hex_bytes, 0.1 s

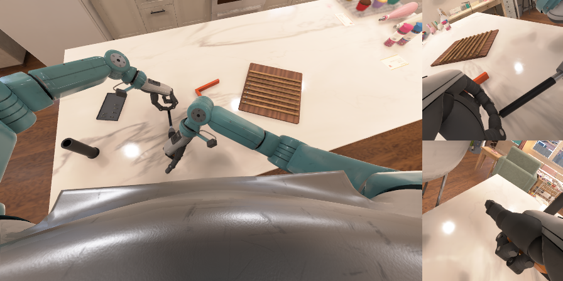R -114 517 134, 3 97 -23, -94 -4 -33, 0, tips 67 94 79, 22 37 62, 5 35 57. L -174 498 339, 12 94 -32, -95 2 -30, 0, tips 19 -39 106, 20 -51 108, 7 -45 63. Base. Head -4 68. Camera 550, 0 93 38, 100 0 0

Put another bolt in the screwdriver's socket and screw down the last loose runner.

800800800800800800FFF8008008008008008008008008008007F980881C7FB7FCFFF800800800800800800800800800800800800800800
